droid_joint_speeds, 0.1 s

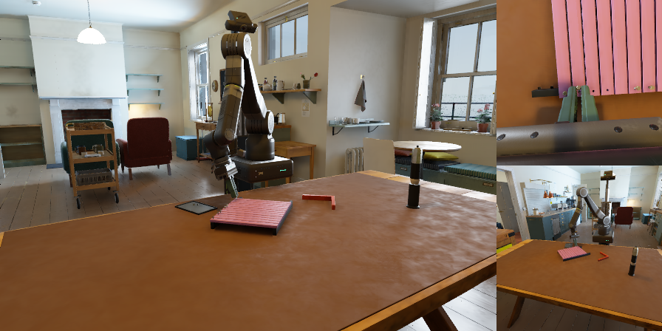R joints 51 50 100 36 35 -124, 330 -300 57, 26 20 -94, 68 -73 3, 6. Torso joints 490. Base. Camera 1463 -921 415, -84 51 -19, 52 85 -1

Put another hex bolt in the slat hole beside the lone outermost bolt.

[0.04, 0.02, -0.02, -0.01, 0.01, -0.03, 1.00, 0.000, 0.000, 0.000, 0.00]
